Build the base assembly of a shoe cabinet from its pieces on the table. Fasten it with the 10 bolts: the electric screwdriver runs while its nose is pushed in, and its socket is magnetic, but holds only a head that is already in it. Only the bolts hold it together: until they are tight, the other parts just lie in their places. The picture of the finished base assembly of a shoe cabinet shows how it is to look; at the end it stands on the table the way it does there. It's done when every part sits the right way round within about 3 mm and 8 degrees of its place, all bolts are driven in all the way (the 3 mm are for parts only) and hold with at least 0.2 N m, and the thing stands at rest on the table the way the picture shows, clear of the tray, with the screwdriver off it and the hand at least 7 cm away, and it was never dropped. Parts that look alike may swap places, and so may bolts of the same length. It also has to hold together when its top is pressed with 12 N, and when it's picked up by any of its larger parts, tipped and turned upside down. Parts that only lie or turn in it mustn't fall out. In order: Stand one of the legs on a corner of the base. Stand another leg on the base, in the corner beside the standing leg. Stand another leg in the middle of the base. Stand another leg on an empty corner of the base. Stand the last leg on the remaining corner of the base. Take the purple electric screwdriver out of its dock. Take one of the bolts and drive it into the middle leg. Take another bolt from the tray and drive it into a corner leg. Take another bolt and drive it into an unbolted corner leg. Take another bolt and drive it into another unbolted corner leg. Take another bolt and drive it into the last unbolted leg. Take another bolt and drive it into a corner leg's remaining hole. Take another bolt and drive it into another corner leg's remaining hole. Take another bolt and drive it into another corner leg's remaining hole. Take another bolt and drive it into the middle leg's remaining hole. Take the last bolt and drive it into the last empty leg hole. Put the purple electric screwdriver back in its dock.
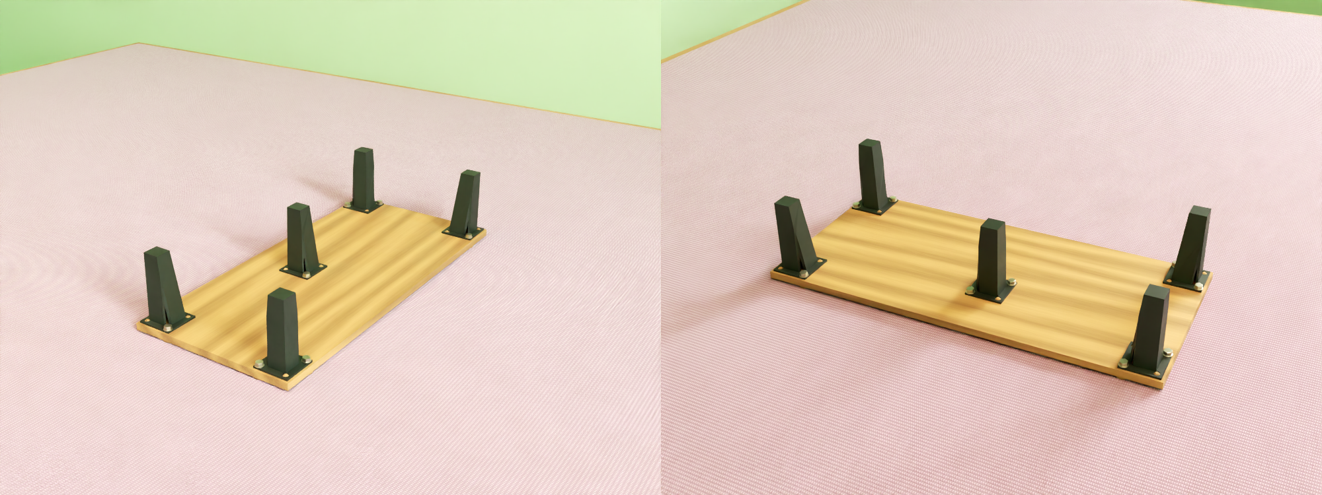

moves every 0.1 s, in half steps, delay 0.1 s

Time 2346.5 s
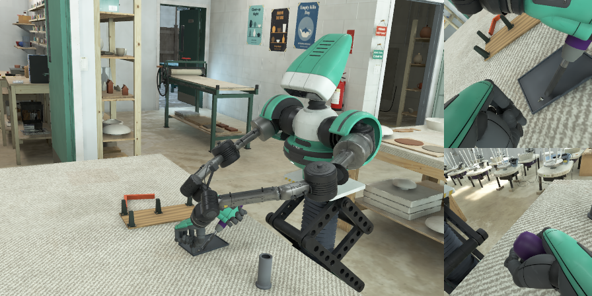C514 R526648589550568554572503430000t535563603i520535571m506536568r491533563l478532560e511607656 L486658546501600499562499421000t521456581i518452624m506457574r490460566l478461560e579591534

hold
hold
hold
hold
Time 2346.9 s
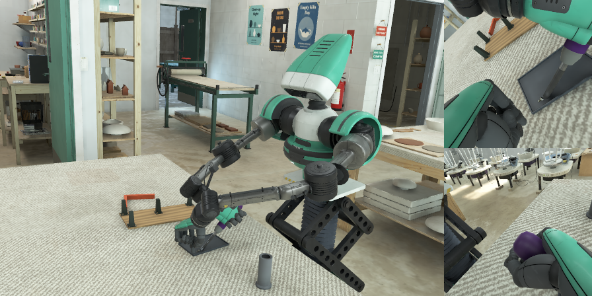C514 R526649589549569553572503430000t535563603i520535571m505536568r491533563l478532559e511607656 L486658546501600499562499421000t521456581i518452624m506457574r490460566l478461560e579591534

hold
hold
hold
hold
Rl501511489
hold
hold
hold
hold
Rl499510489
Rm500509489
hold
Ri502510484
hold
hold
Rm501509490
hold
hold
hold
Rm502509489
hold
Rl500511490
hold
hold
hold
hold
hold
Rm501509489
hold
Ri502510483
Rl499510489
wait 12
Rr498512493
hold
hold
hold
hold
hold
Rr499511492
hold
hold
hold
hold
Rl500511489
hold
hold
Rm501509488
hold
hold
hold
hold
hold
Rr499512492
hold
hold
hold
Rm501509489
hold
hold
hold
hold
hold
hold
Rl499510489
hold
hold
hold
hold
hold
hold
hold
hold
Rl500511490
hold
hold
hold
hold
hold
hold
hold
Rl500510489
hold
hold
hold
hold
hold
hold
hold
hold
Ri501510483
hold
hold
hold
Ri502510483
hold
hold
hold
hold
Rl499510490
hold
hold
hold
hold
hold
hold
hold
R502498498
R502494494502504498500l500510489
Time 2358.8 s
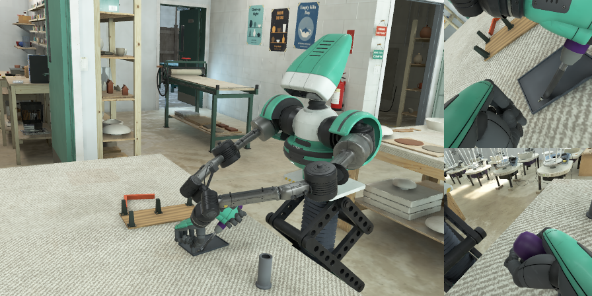C514 R526649589549569553572503430000t535563603i520535571m505536568r491533563l478532560e511607656 L486658546501600499562499421000t521456581i518452624m506457574r490460566l478461560e579591534

R504490492502508498500
R502490492
R498492494
R494492496
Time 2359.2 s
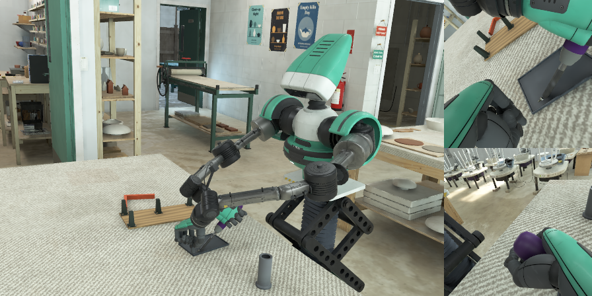C514 R526647587552568552569503428000t535563603i520535571m505536568r491533563l478532560e511607656 L486658546501600499562499421000t521456581i518452624m506457574r490460566l478461560e579591534

R494496498
R494498496
R494498494
R496500496
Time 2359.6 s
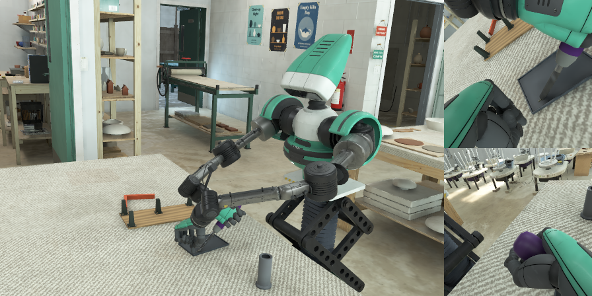C514 R525647587552568552569503428000t535563603i520535571m505536568r491533563l478532560e511606654 L486658546501600499562499421000t521456581i518452624m506457574r490460566l478461560e579591534

R496502498498500502500
R496504498
R496502496
R494502494
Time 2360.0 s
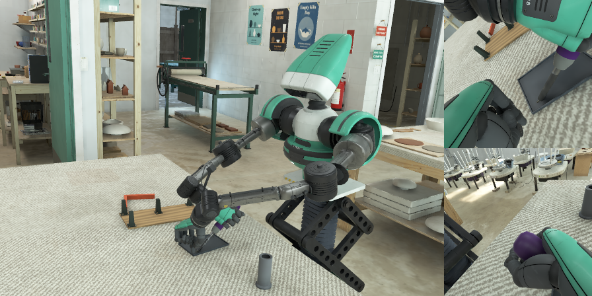C514 R524648586552568552569503428000t535563603i520535571m505536568r491533563l478532559e512605653 L486658546501600499562499421000t521456581i518452624m506457574r490460566l478461560e579591534

R490502492
R492500494l500511489
hold
hold
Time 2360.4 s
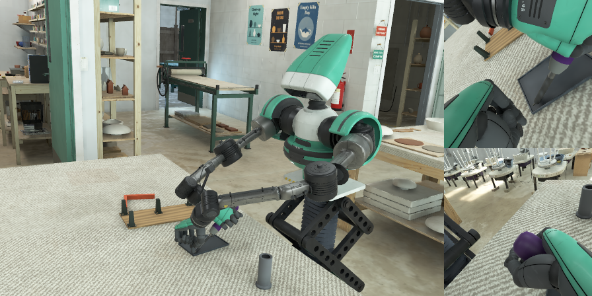C514 R522648585551569552569503428000t535563603i520535571m505536568r491533563l478532559e512604650 L486658546501600499562499421000t521456581i518452624m506457574r490460566l478461560e579591534

hold
hold
hold
hold
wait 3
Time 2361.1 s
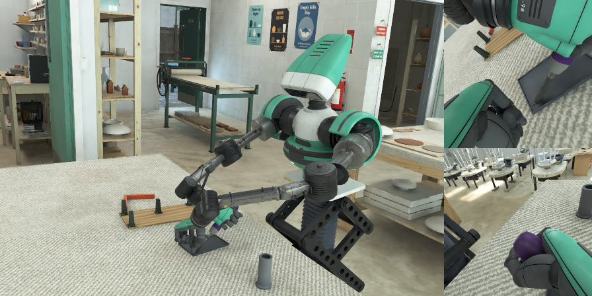C514 R522648585551569552569503428000t535563603i520535571m505536568r491533563l478532560e512604650 L486658546501600499562499421000t521456581i518452624m506457574r490460566l478461560e579591534

Rm502510490
Ri502510483
hold
Rr498511492
Rm501509489
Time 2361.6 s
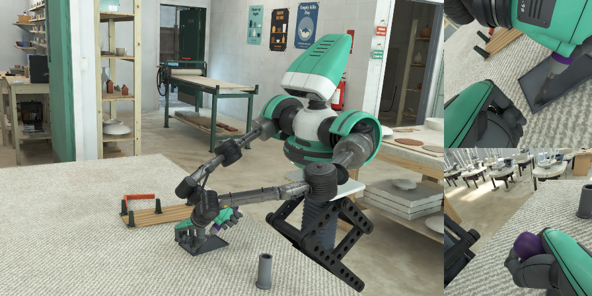C514 R522648585551569552569503428000t535563603i520535571m506536568r491533563l478532560e512604650 L486658546501600499562499421000t521456581i518452624m506457574r490460566l478461560e579591534

hold
hold
hold
Rl500510490
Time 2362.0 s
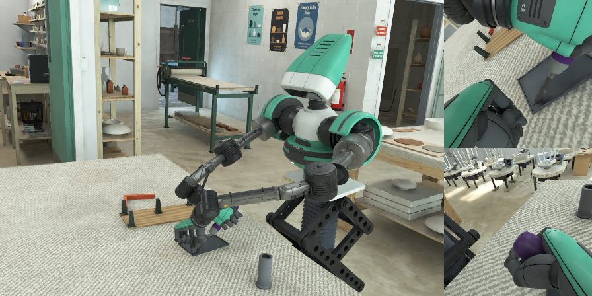C514 R522648585551569552569503428000t535563603i520535571m506536568r490533563l478532560e512604650 L486658546501600499562499421000t521456581i518452624m506457574r490460566l478461560e579591534

hold
hold
hold
Rr499512492
hold
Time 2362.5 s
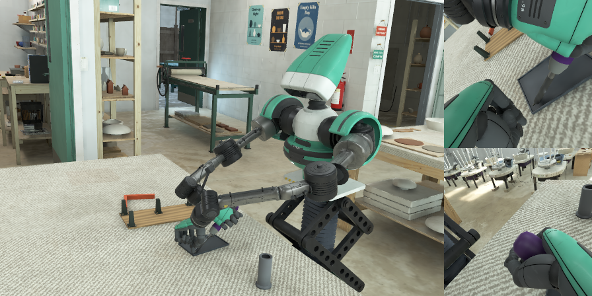C514 R522648585551569552569503428000t535563603i520535571m506536568r490533563l478532560e512604650 L486658546501600499562499421000t521456581i518452624m506457574r490460566l478461560e579591534

hold
hold
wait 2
Rl499510489
Rm501509488
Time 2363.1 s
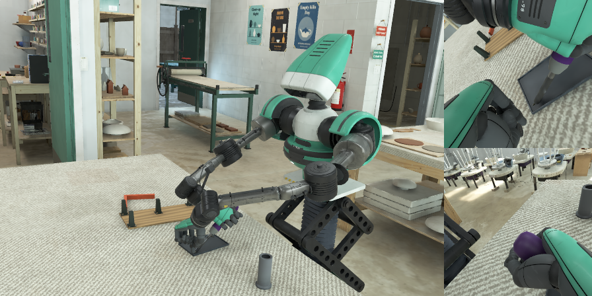C514 R522648585551569552569503428000t535563603i520535571m506536568r491533563l478532560e512604650 L486658546501600499562499421000t521456581i518452624m506457574r490460566l478461560e579591534

hold
hold
hold
hold
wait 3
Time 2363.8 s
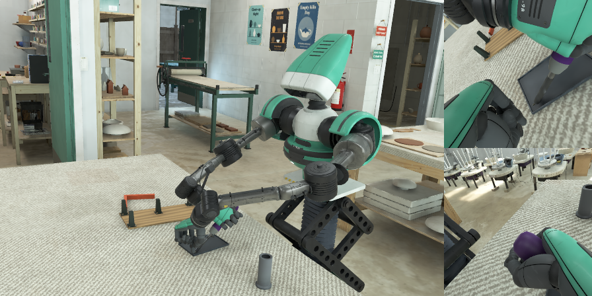C514 R522648585551569552569503428000t535563603i520535571m505536568r491533563l478532560e512604650 L486658546501600499562499421000t521456581i518452624m506457574r490460566l478461560e579591534

hold
hold
Rl500511489
hold
hold
Rr499512492
hold
Rm501509489
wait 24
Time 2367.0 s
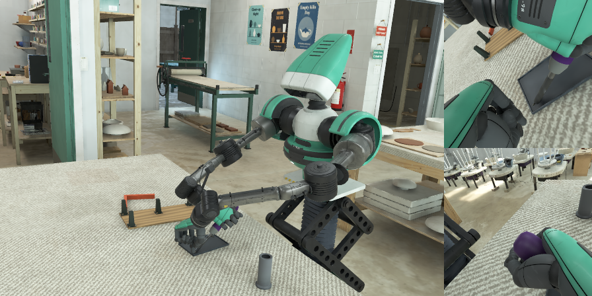C514 R522648585551569552569503428000t535563603i520535571m505536568r491533563l478532560e512604650 L486658546501600499562499421000t521456581i518452624m506457574r490460566l478461560e579591534

hold
hold
hold
hold
Rl499510490
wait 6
Rl500510489
hold
hold
hold
hold
R500502500498500502500
R502510502494500506500
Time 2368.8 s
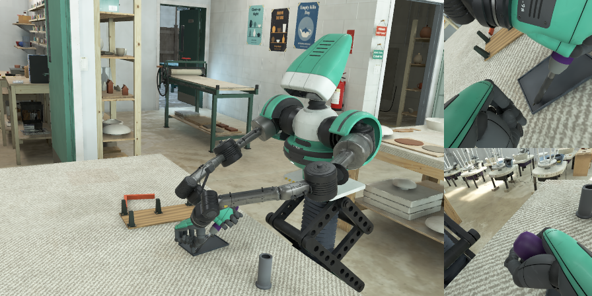C514 R522649585551569551569503428000t535563603i520535571m505536568r491533563l478532559e512604651 L486658546501600499562499421000t521456581i518452624m506457574r490460566l478461560e579591534

R504516504492500508500
R508518504492500510500
R506518502492500510500
R504516502492500508500
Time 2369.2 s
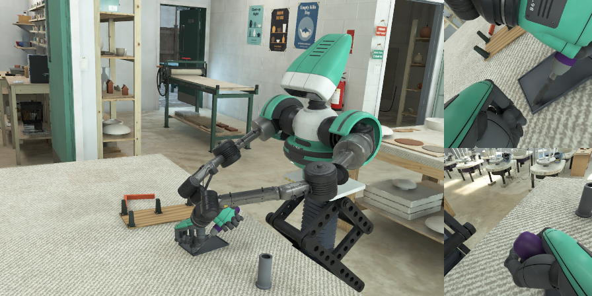C514 R523652585546575548569504428000t535563603i520535571m505536568r491533563l478532559e512606654 L486658546501600499562499421000t521456581i518452624m506457574r490460566l478461560e579591534

R500512502494500506500
hold
R498500500
R496498498
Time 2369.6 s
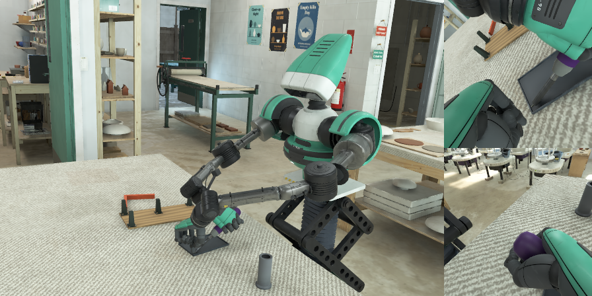C514 R523654585543578545569504428000t535563603i520535571m505536568r491533563l478532559e511607657 L486658546501600499562499421000t521456581i518452624m506457574r490460566l478461560e579591534

hold
R500498498500500500500
R500498500
hold
Rl500511490
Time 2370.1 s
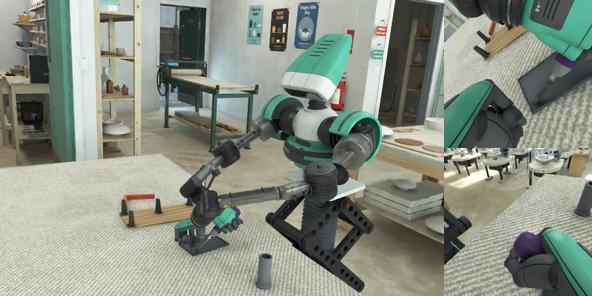C514 R522654585543578545569504428000t535563603i520535571m505536568r491533563l478532559e511607656 L486658546501600499562499421000t521456581i518452624m506457574r490460566l478461560e579591534

hold
Rr498511492
hold
hold
hold
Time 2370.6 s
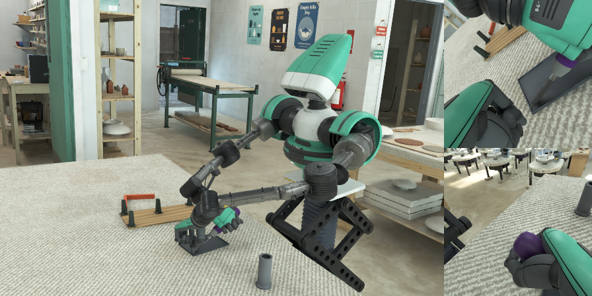C514 R522654585543578545569504428000t535563603i520535571m505536568r490533563l478532560e511607656 L486658546501600499562499421000t521456581i518452624m506457574r490460566l478461560e579591534

hold
hold
hold
Rl500510489
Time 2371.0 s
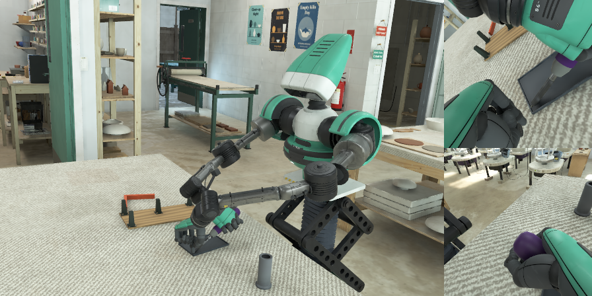C514 R522654585543578545569504428000t535563603i520535571m505536568r490533563l478532560e511607656 L486658546501600499562499421000t521456581i518452624m506457574r490460566l478461560e579591534

hold
hold
hold
Rr499512493
hold
hold
hold
hold
Rr499511492
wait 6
Rl499510489
hold
hold
hold
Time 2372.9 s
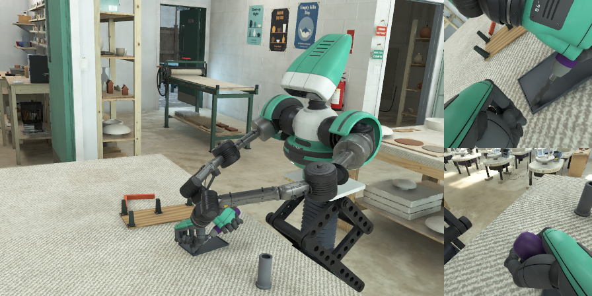C514 R522654585543578545569504428000t535563603i520535571m505536568r491533563l478532559e511607656 L486658546501600499562499421000t521456581i518452624m506457574r490460566l478461560e579591534

hold
hold
hold
hold
hold
hold
hold
Rl500510489
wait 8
Rl500511489
hold
hold
hold
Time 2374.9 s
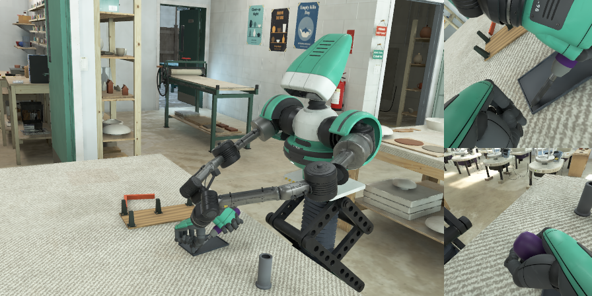C514 R522654585543578545569504428000t535563603i520535571m505536568r491533563l478532560e511607656 L486658546501600499562499421000t521456581i518452624m506457574r490460566l478461560e579591534

hold
hold
hold
hold
hold
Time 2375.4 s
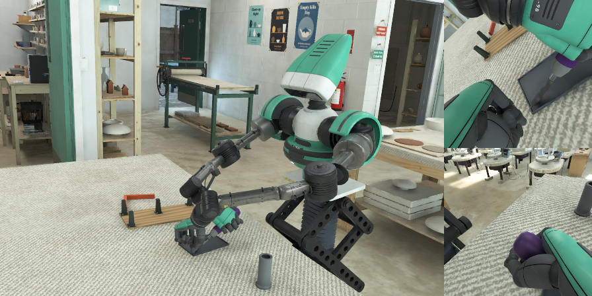C514 R522654585543578545569504428000t535563603i520535571m505536568r491533563l478532560e511607656 L486658546501600499562499421000t521456581i518452624m506457574r490460566l478461560e579591534

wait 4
Rl500511490
hold
R498498502506496506500e496486490
R494500506515488516500
R492500506515486516500
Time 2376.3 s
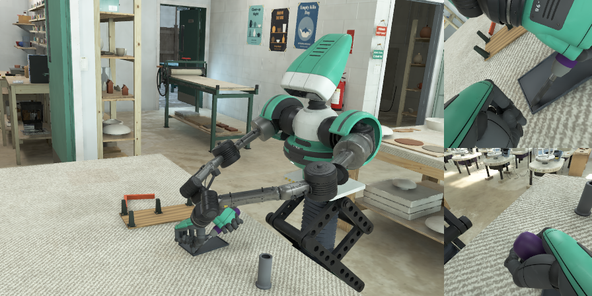C514 R522654585542578547570506428000t535563603i520535571m505536568r491533563l478532560e511606656 L486658546501600499562499421000t521456581i518452624m506457574r490460566l478461560e579591534

Rl499510489
R502498498496504498500
R508498492484512489500
R510500492475518481500
